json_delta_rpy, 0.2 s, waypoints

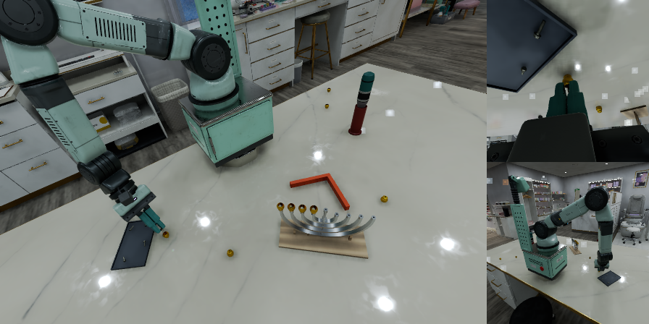R 185 -362 801, 48 20 -85, -38 93 0, 6. Camera 637 -253 1330, -67 29 -68, 51 84 -15

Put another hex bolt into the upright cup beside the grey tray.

{"arm": {"position": {"x": 2.8, "y": 0.7, "z": -10.0}, "rotation": {"roll": 0.0, "pitch": -0.1, "yaw": 0.0}, "grip": 0.04}}
